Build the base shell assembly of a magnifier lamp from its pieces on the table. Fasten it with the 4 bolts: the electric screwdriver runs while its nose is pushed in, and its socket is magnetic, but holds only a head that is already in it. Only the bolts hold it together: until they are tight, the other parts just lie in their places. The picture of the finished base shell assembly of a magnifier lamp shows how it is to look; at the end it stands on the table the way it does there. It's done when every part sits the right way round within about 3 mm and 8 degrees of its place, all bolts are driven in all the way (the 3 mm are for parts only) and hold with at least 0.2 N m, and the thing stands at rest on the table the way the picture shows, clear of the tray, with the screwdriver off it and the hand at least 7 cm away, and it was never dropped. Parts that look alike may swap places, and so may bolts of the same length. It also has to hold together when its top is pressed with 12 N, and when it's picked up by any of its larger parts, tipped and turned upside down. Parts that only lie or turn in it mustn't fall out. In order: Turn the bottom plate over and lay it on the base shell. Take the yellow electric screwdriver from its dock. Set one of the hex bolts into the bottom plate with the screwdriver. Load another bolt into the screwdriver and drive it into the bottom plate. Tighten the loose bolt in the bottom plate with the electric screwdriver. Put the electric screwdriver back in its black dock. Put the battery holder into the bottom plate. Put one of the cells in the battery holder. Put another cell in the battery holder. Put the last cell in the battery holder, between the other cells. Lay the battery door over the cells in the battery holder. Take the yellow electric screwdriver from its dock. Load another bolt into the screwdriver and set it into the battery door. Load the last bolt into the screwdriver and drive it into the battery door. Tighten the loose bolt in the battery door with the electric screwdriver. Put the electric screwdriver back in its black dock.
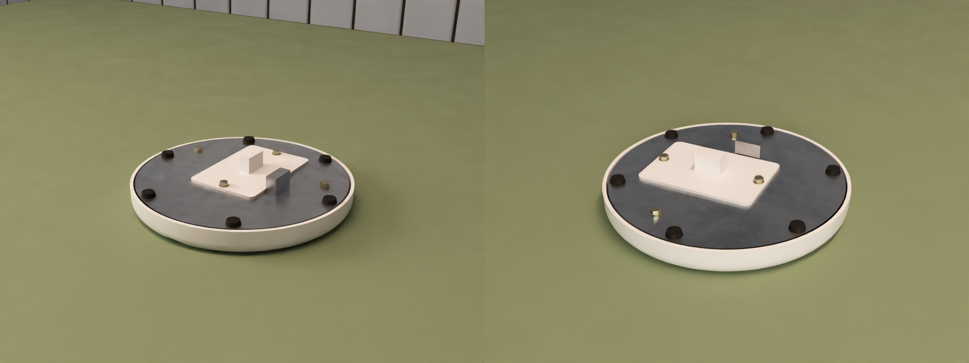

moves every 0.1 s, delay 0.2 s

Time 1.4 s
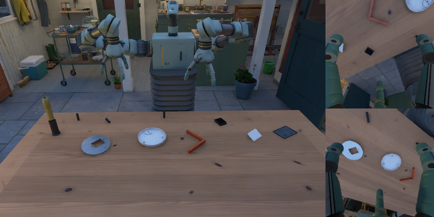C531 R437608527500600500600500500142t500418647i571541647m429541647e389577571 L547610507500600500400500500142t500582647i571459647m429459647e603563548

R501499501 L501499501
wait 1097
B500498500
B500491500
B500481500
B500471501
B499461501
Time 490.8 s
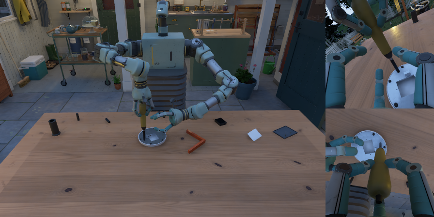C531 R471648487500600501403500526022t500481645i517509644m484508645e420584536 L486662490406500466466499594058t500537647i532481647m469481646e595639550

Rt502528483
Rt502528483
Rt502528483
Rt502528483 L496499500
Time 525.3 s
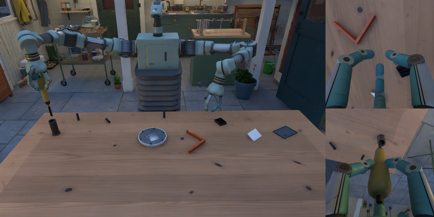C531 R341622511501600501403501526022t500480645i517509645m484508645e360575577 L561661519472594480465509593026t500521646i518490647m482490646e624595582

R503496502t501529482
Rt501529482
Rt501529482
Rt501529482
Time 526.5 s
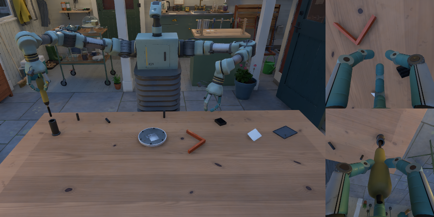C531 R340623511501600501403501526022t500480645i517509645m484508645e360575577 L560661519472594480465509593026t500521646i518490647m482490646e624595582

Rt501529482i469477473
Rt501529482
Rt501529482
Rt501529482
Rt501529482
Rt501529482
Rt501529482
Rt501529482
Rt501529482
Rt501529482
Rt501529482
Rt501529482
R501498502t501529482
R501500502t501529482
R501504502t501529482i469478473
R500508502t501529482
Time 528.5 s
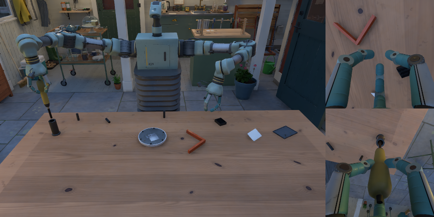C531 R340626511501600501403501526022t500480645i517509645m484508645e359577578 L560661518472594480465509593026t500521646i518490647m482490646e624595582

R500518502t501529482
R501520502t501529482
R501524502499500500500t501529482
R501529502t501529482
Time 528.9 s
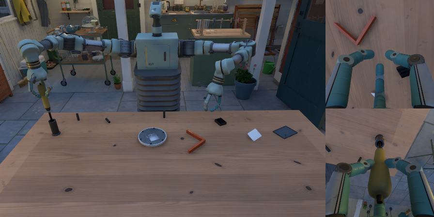C531 R339633511500600501404500526022t500480645i517509645m484508645e357580579 L560661518472594480465509593026t500521646i518490647m482490646e624595582

R501531502t501529482
R502530501t501529482
R502525502t501529482
R503518501t501529482
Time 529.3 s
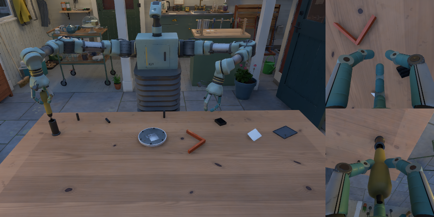C531 R339643511500600501404500526022t500480645i517509645m484508645e355585580 L560661519472594480465509593026t500521646i518490647m482490646e624595582

R502511501t501529482
R501506501t501529482
Rt501529482
Rt501529482
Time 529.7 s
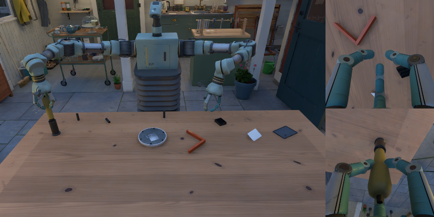C531 R339650511500600500404500526022t500480645i517509645m484508645e354589580 L560661518472594480465509593026t500521646i518490647m482490646e624595582

R501498502t501529482
Rt501529482
Rt501529482
Rt501529482
Rt501529482
R501498501t501522489i476483483m521488488
Rt500507497i492494496m506496497
Rt500499500i501500500m499500500
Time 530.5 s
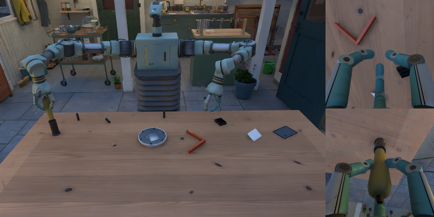C531 R339651511500600500404500526022t500480645i517509645m484508645e354590581 L560661518472594480465509593026t500521646i518490647m482490646e624595582

Rt500498500i502501500m498501500
Rt500497500i502501500m498502500
Rt500496500i503501500m496503500
Rt500485500i512507500m487508500
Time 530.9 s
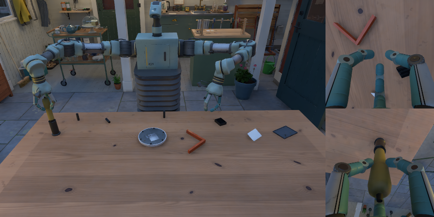C531 R339651511500600500404500526028t500477646i520510646m482509646e354590581 L560661519472594480465509593026t500521646i518490647m482490646e624595582

Ri513508501m486509501
Rt500489501
hold
Ri502502500
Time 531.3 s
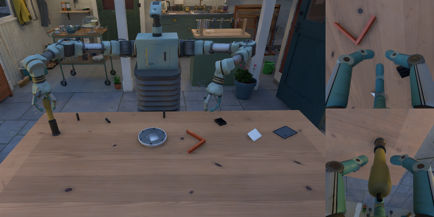C531 R339651511500600500404500526050t500465646i529515646m472515646e354590580 L560661519472594480465509593026t500521646i518490647m482490646e624595582

Rm499501500
R501497501
R501494501
R501488501
R500478501
R500468501
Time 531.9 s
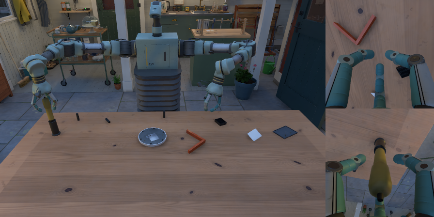C531 R339651511500600500404500526061t500461647i534519646m467519647e354590580 L560661519472594480465509593026t500521646i518490647m482490646e624595581

R501459501
R502455501
R502455502
R502459502
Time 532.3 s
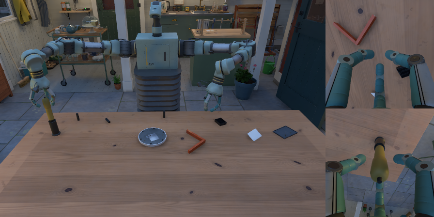C531 R339642511500600500404500527062t500461647i534519646m466519647e355586580 L560661519472594480465509593026t500521646i518490647m482490646e624595581

R501468502
R501478501
hold
R500495501
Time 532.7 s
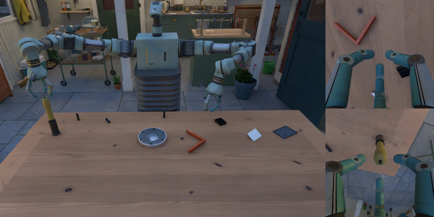C531 R339629511500600500404500526062t500461647i534519646m466519647e357579579 L560661519472594480465509593026t500521646i518490647m482490646e624595582

hold
R500498502
hold
hold
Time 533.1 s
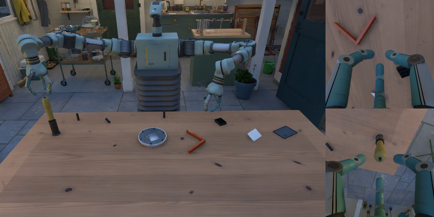C531 R339626511500600500404500526062t500461647i534519646m466519647e358578579 L560661518472594480465509593026t500521646i518490647m482490646e624595581

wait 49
L502499502501496500500
L503500502503492501500t500502500i502499500m498499500
L506502504506483502500
L508505505509474503500t500504500i503498500m497498500
L511508507512463504500i503498500m497498500
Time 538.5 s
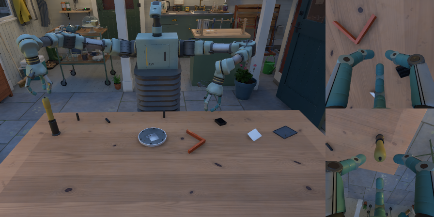C531 R339626511500600500404500526062t500461647i534519646m466519647e358578579 L560661519473594480462508592027t500521646i519489647m481489646e624595582

L513510508514454504500t500504500i503498500m497498500
L515510509515449504500t500504500i504498500m496498500
L515510510516446504500
L515510510515445503500t500504500i504498500m496498500
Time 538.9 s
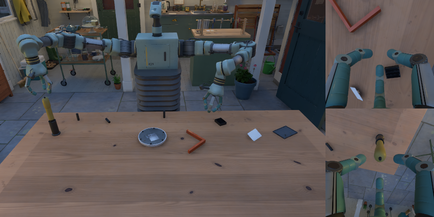C531 R339626511500600500404500526062t500461647i534519646m466519647e358578579 L564663520476595482431496572035t500526646i522487647m478487646e625597583

L515512510515444503500i503498500m497498500e501503501
L515512510513444502500t500505500i505497500m496497500
L515511509513444502500i503498500
L516512510512443501500t500505500i505497500m495497500
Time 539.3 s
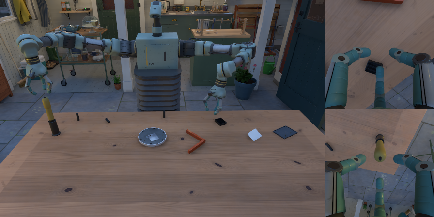C531 R339626511500600500404500526062t500461647i534519646m466519647e358578579 L569667523482597486403484516044t500530646i526485647m474485646e626599584

L516512510512442501500i503498500m497498500
L516512510510441500500t500505500i505497500m495497500
L515511510509442499500i503498500m497498500
L515511510509442499500t500505500i505497500m495497500e500504501
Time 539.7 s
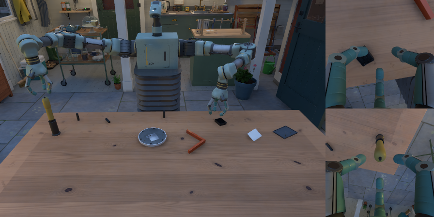C531 R339626511500600500404500526062t500461647i534519646m466519647e358577579 L574672526487599491414484451055t500536646i531482647m469482646e626600585

L515510509508443498500i503498500m497499500
L516511509507443498500t500505500i505497500m495497500
L515510509506445497500i503498500m497498500
L514510509505449497500t500505500i505497500m495497500
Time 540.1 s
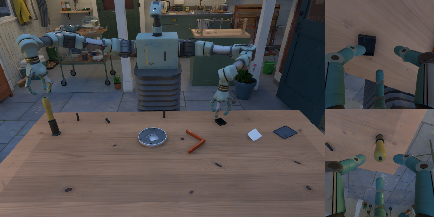C531 R339626511500600500404500526062t500461647i534519646m466519647e358578579 L580676529493600495463493407066t500541646i535480647m465480646e627602586

L511508507504456497500i503498500
L509506505503467498500
L506503503502478498500
L504501502501488499500
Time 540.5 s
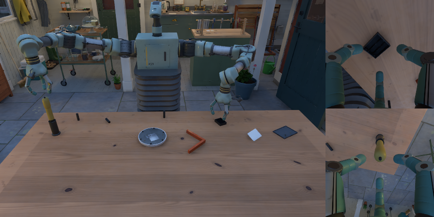C531 R339626511500600500404500526062t500461647i534519646m466519647e358578579 L585680532498600499522499402076t500546646i540477647m460477646e627605587

hold
hold
L500499501
hold
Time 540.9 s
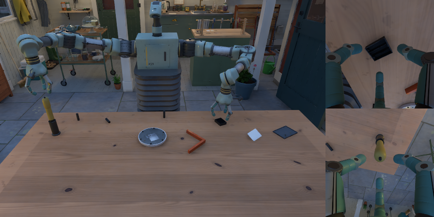C531 R339626511500600500404500526062t500461647i534519646m466519647e358577579 L586681533500600501541501409078t500547646i540477647m459476646e627605587

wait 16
L500500501
L500503501
L500509501
L500518501
L499524501
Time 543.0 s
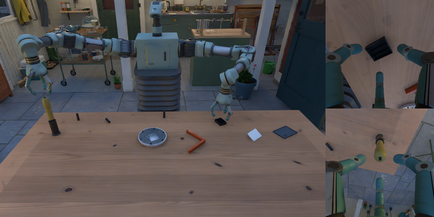C531 R339626511500600500404500526062t500461647i534519646m466519647e358578579 L586681533500600500541500409078t500547646i540476647m459476646e627605587

L499524500
L499519501e497504493
L500512501
L500506501499501500500
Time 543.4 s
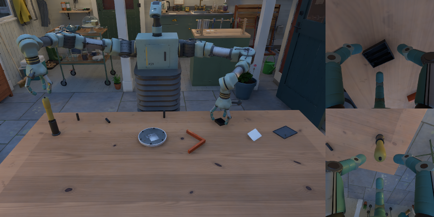C531 R339626511500600500404500526062t500461647i534519646m466519647e358578579 L586689533500600501541501409078t500547646i540476647m459476646e627608586

L500502501
hold
L500500501500500500500
L500499501
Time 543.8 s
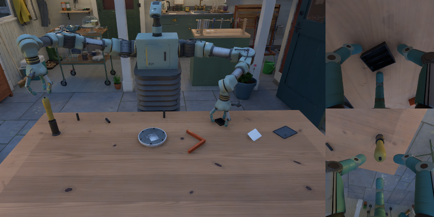C531 R339626511500600500404500526062t500461647i534519646m466519647e358577579 L586691533500600500540500409078t500547646i540476647m459476646e626608585

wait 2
Lt500499500i499501500m501501500
Lt500495500i496503500m504503500
hold
Lt500495500i496503500m504502500
Lt500495500i495502500m504502500
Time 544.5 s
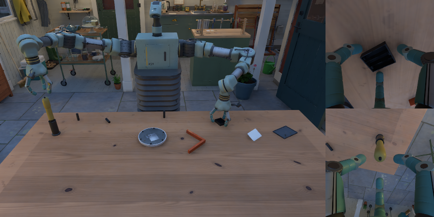C531 R339626511500600500404500526062t500461647i534519646m466519647e358577579 L586691533500600500541500409075t500545646i539477647m460477646e626608585

Lt500495500i495502500m504502500
Lt500495500i495502500m504502500
Lt500496500i495503500m504502500
Lt500496500i495503500m504502500
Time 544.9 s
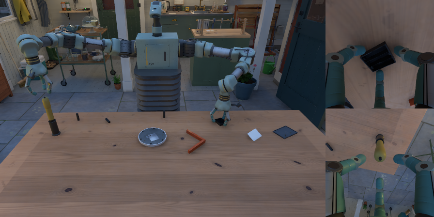C531 R339626511500600500404500526062t500461647i534519646m466519647e358577579 L586691533500600500541500409063t500539646i534480647m465480646e626608585

Lt500496500i495503500m504502500
Lt500496500i498501500m504502500
Lt500499500i498501499m501501500
Lt500495499i491505497m507504498
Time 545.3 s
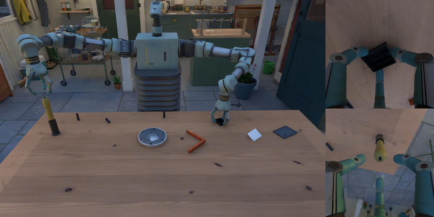C531 R339626511500600500404500526062t500461647i534519646m466519647e358577579 L586691533500600500541500409053t500533647i529483647m469482647e626608585

Lt500490497i485509494m514508495
Lt500487496i482511493m518510494
Li483510494
Lt500488496i483509494
Li483508494m516508494
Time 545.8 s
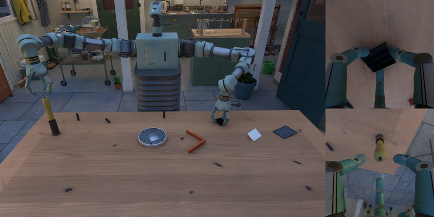C531 R339626511500600500404500526062t500461647i534519646m466519647e358577579 L586691533500600500541500409050t500532646i528485646m470483646e626608585

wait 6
Lm517508494
hold
hold
L500498501
L500496501
L500491501
L501485501i483508494
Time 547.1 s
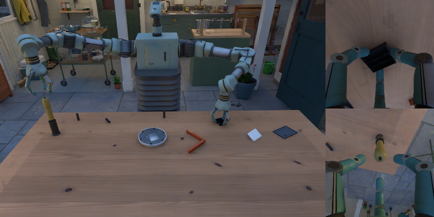C531 R339626511500600500404500526062t500461647i534519646m466519647e358577579 L586691533500600500541500409049t500532646i528485646m470483646e626608585

L501483501
L501484501
L500489501
hold
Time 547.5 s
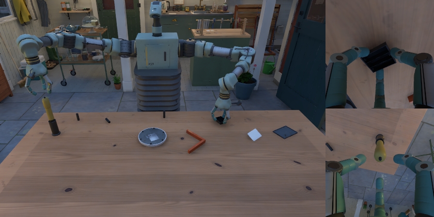C531 R339626511500600500404500526062t500461647i534519646m466519647e358577579 L586688533500600500541500409049t500532646i528485646m470483646e627607586

hold
hold
hold
Li483507494
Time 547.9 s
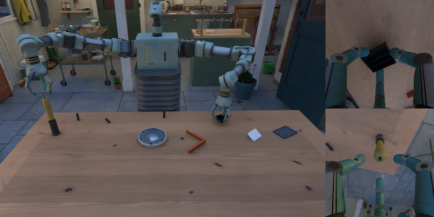C531 R339626511500600500404500526062t500461647i534519646m466519647e358577579 L586685533500600500541500409049t500532646i528485646m470483646e627606586

hold
hold
hold
Lm517507494
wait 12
L501496501
L501492501
L497487499500504500500
L491482498500508500500
L482480495500517500500i482507494m518507494
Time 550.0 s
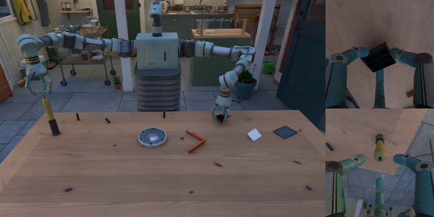C531 R339626511500600500404500526062t500461647i534519646m466519647e358577579 L586685533500600500541500409049t500531646i528484646m470483646e627606586

L473480492500524500500
L464484488501533500500
L457488484501539500500
L453493483502543500500
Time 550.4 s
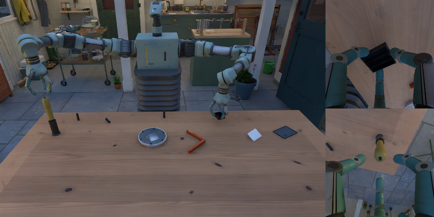C531 R339626511500600500404500526062t500461647i534519646m466519647e358577579 L581679531500600500526500403049t500531646i528484646m470483646e626604583

L450497483502544500500e468491452
L450499483502545501500
L450499482502545501500
L450500482502545501500
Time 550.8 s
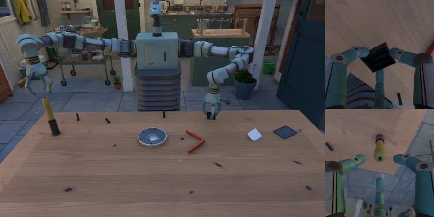C531 R339626511500600500404500526062t500461647i534519646m466519647e358577579 L566676525501600502480502402049t500531646i528484646m471483646e617601569

L450499482502545501500
L450498483502544502500i482507494
L452498484502544502500
L452499484502543503500
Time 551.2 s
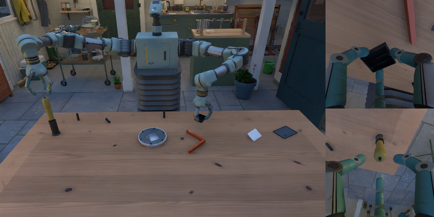C531 R339626511500600500404500527062t500461647i534519646m466519647e357577579 L549677519502600504434504425049t500531646i528484646m471483646e604599555

L451498483502544503500
L450498482502544503500
L449498482503545503500
L449498483503545503500
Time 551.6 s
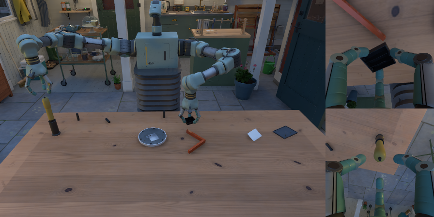C531 R339626511500600500404500526062t500461647i534519646m466519647e357577579 L534676514502600506408504461049t500531646i528484647m471483646e590597544

L450498483503545503500
L451498483502545504500
L452499483502545504500
L452500483503545505500i481507494
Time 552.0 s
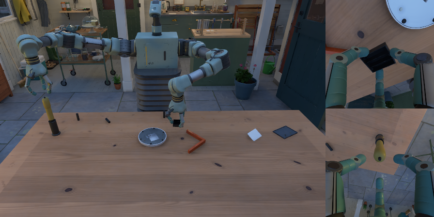C531 R339626511500600500404500526062t500461647i534519646m466519647e357577579 L515676507503600509402501518049t500531646i528484647m471483646e572596535

L451501483503545505500
L454503484503541504500
L457506485502537504500
L465509487501528503500i481507493
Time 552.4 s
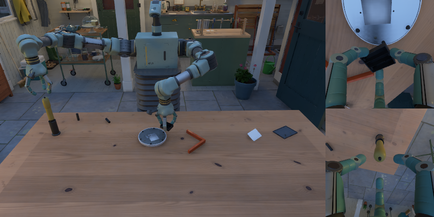C531 R339626511500600500404500526062t500461647i534519646m466519647e357577579 L498676501503599511424495564049t500531646i528483647m471483646e554596531

L472512489501521503500
L480512493500512502500
L487511497500506501500
L494506499
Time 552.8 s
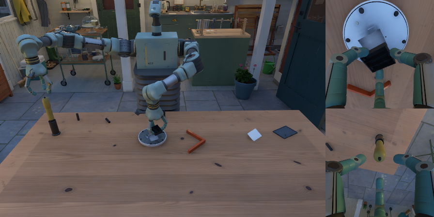C531 R339626511500600500404500526062t500461647i534519646m466519647e357577579 L485679496504599512452491587049t500530646i528483647m471483646e537600530

L498503501
hold
hold
hold
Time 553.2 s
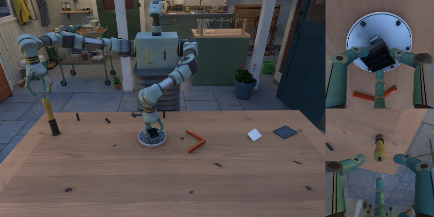C531 R339626511500600500404500526062t500461647i534519646m466519647e357577579 L481683495504599513457490590049t500530646i528483647m471483646e532603531

hold
hold
hold
hold
hold
hold
hold
Lm519507494
hold
hold
hold
hold
hold
Li480507493
hold
Lt500491497
Li481507493
hold
Lm519507493
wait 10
L502502501499500500500
L502506502
L502509502498500500500
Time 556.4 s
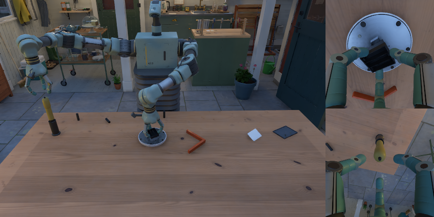C531 R339626511500600500404500526062t500461647i534519646m466519647e357577579 L481683495504599512457490590049t500530646i528483647m471482646e532603531

L502508501i480506493
L502506500
L502504500
L501502500i481506493
